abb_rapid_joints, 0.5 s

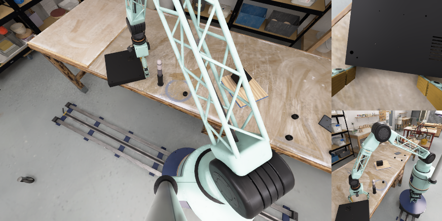R joints -26 57 94 0 29 -80, 780 371 16, 0 0 -100, 96 28 0, 160. Torso joints 156. Base. Head 0 65. Camera 40 209 803, 42 0 -91, -1 -100 0
MoveAbsJ [-26.4,56.7,94.0,-0.3,29.2,-79.8], vmax, fine, tool0;
g_MoveTo 160.0;
Set_torso [155.6];
Set_base [0.0,0.0,0.0];
Set_head [-0.3,65.0];

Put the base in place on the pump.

MoveAbsJ [-26.4,56.6,93.8,0.0,29.6,-80.2], vmax, fine, tool0;
g_MoveTo 159.9;
Set_base [-0.1,0.0,0.0];
